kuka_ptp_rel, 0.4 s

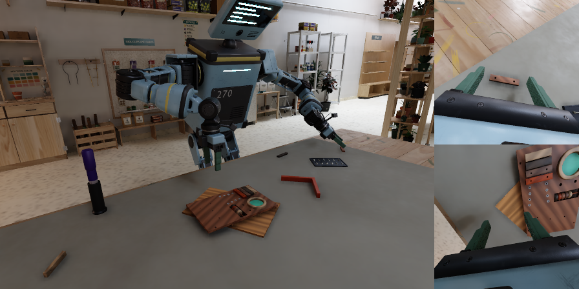R joints 105 65 -103 112 -98 75 -38, 431 -339 122, 0 1 -100, 100 -6 0, 70. L joints 41 69 -57 113 3 -71 103, 452 481 43, 58 49 -65, 64 -77 -1, 89. Torso joints 456. Base. Camera 1145 -774 472, -80 51 -31, 55 84 -3

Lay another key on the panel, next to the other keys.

L: PTP_REL {A1 -0.41, A2 -0.43, A3 -0.12, A4 -0.59, A5 -1.14, A6 0.33, A7 0.62}
L: GRIP(79.6)
